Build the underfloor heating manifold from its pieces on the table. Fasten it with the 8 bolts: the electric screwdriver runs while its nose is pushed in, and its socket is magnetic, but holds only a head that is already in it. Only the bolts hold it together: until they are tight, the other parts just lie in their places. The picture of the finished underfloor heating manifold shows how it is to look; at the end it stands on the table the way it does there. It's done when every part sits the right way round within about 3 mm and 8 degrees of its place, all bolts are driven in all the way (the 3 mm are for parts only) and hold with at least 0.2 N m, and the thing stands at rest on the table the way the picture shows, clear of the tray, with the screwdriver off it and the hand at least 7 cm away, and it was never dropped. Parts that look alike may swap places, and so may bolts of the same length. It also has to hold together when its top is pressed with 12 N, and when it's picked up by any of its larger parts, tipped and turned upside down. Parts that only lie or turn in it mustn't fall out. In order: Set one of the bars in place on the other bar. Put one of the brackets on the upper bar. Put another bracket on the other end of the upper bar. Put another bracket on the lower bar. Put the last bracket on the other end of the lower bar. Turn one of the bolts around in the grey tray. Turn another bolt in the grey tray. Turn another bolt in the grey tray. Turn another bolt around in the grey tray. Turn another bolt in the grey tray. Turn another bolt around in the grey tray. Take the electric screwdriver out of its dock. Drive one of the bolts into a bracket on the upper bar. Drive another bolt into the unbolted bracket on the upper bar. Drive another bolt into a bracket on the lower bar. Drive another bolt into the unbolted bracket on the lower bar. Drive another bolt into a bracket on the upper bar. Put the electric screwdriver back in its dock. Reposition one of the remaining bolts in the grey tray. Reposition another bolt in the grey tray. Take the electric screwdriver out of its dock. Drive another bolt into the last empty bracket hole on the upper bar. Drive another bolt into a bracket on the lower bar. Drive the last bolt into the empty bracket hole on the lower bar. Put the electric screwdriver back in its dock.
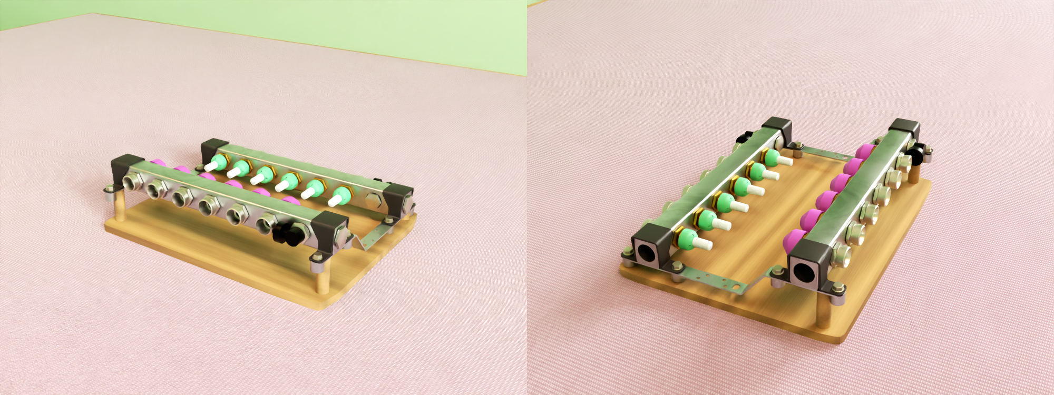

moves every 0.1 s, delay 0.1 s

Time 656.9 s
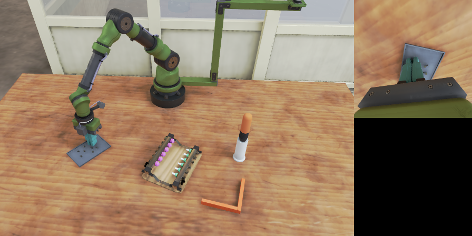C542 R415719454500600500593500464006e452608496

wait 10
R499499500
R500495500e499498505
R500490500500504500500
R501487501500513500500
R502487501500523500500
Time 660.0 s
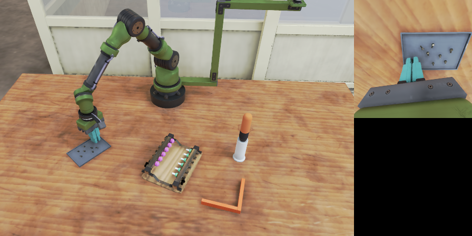C542 R418719457500600500444500417006e463607488

R500501500
R499501500500500500515
R499500500500500500506
hold
hold
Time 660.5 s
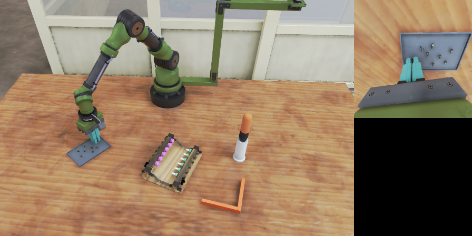C542 R417719457500600500444500417006e463607488

hold
hold
hold
hold
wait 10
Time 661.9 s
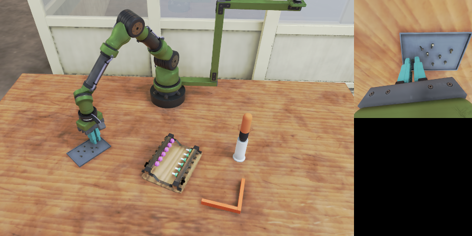C542 R417719457500600500444500417012e463607488

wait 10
R501497500
R501493500500500500514
R502487496500495500500
R504481491500488500500
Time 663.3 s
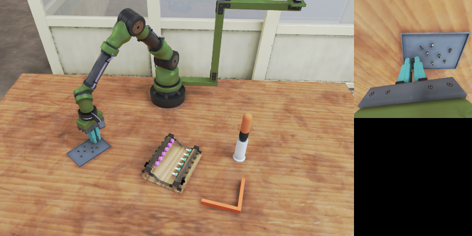C542 R418715456500600500448500414017e464605489

R507483485500481500500
R509490480500474500500
R509498480500474500500
R508504484500479500500
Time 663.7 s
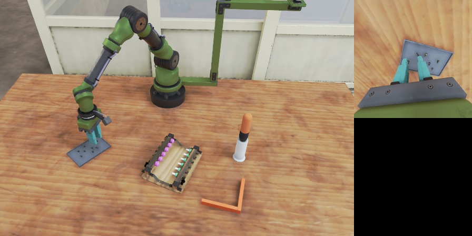C542 R422712448500600500481500402026e465605490

R505507490500486500500
R502507496500493500500
R500505499
hold
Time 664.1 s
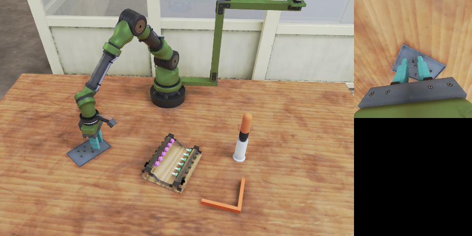C542 R423714446500600500490500400026e464606488

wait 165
R500500500500500500486
hold
hold
hold
hold
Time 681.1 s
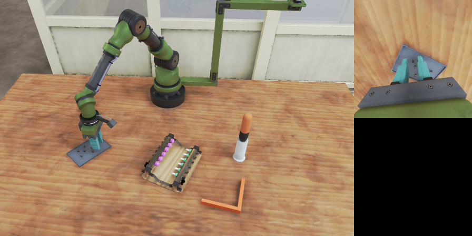C542 R423714446500600500490500401018e464606488

hold
hold
R500502500
R500505500500501500500
R500508501500502500500
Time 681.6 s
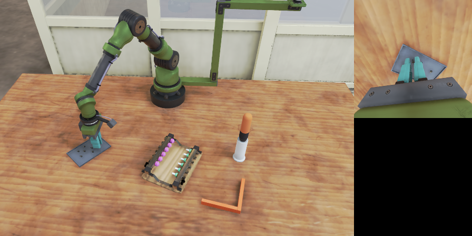C542 R423715446500600500490500401012e464607488

R500509501
R500508500500501500500
R500505500
R500503500
